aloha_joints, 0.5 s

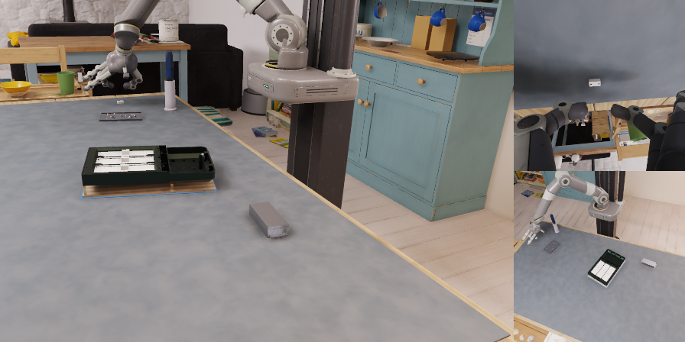R joints 39 44 -4 96 -53 26 -5, 514 -527 66, 8 -50 -86, 99 -3 10, 35, tips 0 -30 158, 30 124 157, 0 28 161, -30 123 158. Torso joints 704. Base. Camera 809 1403 490, -40 -84 -37, -91 41 5
[0.679, 0.772, -0.071, 1.670, -0.916, 0.458, -0.082, 0.23, 0.000, -0.030, 0.158, 0.030, 0.124, 0.157, 0.000, 0.028, 0.161, -0.030, 0.123, 0.158, 0.704, 0.000, 0.000, 0.000]

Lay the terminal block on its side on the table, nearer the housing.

[0.559, 0.821, -0.223, 1.718, -1.002, 0.299, 0.118, 0.23, 0.000, -0.030, 0.158, 0.030, 0.125, 0.157, 0.000, 0.027, 0.160, -0.030, 0.125, 0.157, 0.704, 0.000, 0.000, 0.000]
